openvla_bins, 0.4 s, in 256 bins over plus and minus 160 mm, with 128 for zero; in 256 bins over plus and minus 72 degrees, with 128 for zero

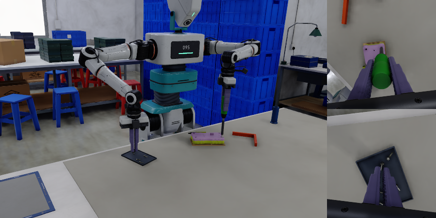R -143 192 1370, -3 95 31, 95 -8 32, 6. L 316 -7 1459, -2 95 31, 9 31 -95, 32. Base. Camera 1401, 3 -95 -31

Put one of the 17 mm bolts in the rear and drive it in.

128 128 128 128 128 128 16 128 130 128 128 128 128 0 128 128 128
